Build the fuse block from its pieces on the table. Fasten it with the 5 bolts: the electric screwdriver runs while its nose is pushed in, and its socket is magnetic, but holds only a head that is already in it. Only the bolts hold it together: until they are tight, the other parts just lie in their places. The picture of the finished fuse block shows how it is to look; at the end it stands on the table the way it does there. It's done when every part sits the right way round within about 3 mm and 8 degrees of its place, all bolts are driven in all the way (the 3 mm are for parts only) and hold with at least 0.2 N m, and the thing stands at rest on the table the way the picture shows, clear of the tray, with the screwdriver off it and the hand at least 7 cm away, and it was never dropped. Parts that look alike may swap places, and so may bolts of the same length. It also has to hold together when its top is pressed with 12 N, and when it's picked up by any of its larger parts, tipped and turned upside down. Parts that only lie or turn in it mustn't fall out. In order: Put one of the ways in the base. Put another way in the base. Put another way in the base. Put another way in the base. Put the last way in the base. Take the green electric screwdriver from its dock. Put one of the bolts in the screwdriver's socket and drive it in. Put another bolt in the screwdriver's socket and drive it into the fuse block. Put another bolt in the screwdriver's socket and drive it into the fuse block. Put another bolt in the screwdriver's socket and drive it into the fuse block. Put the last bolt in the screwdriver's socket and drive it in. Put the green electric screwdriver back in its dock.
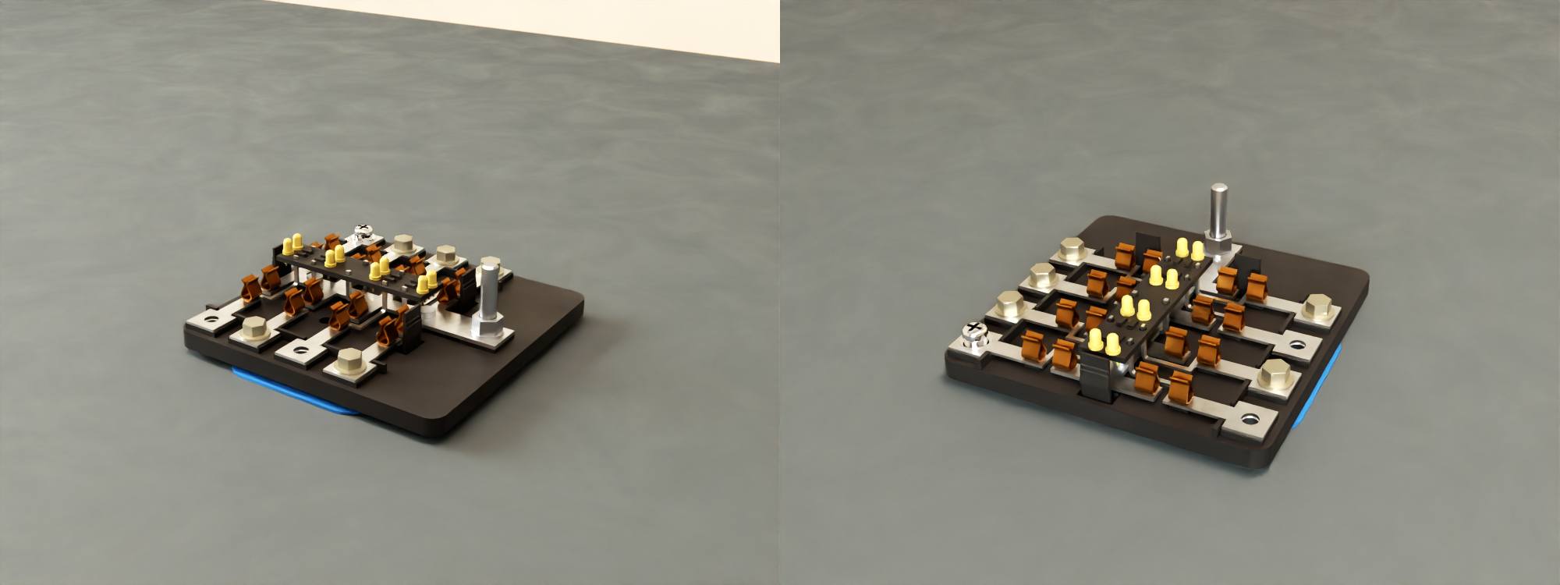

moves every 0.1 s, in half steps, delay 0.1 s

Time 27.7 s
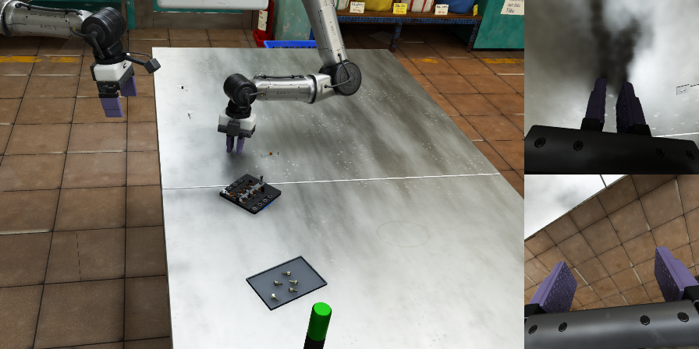C535 R437658532515599499488501401094e353616561 L504713579498599489597499477016e577670622

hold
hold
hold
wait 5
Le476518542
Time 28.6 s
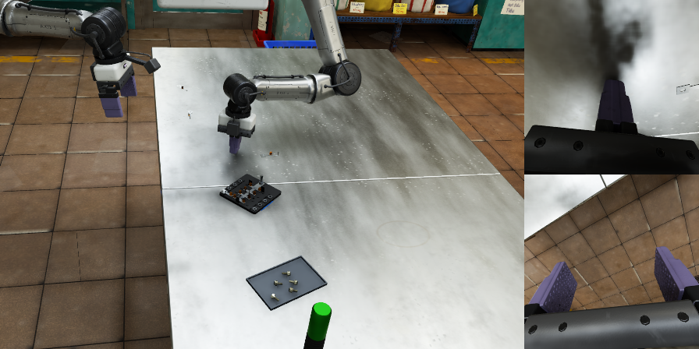C535 R437658532515599499488501401094e353616561 L504713579498599489597499477000e577670622

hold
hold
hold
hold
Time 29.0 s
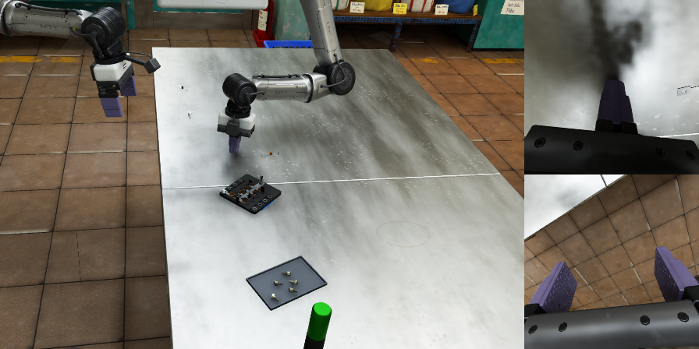C535 R437658533515599499488501401094e353615561 L504713579498599489597499477000e573673627

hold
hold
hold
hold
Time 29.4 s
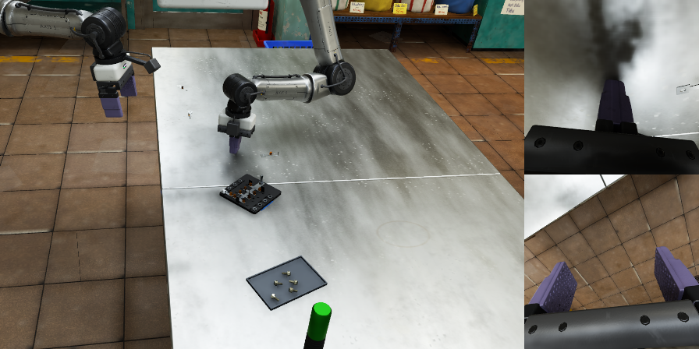C535 R437658533515599499488501401094e353615561 L504713579498599489597499477000e573673627

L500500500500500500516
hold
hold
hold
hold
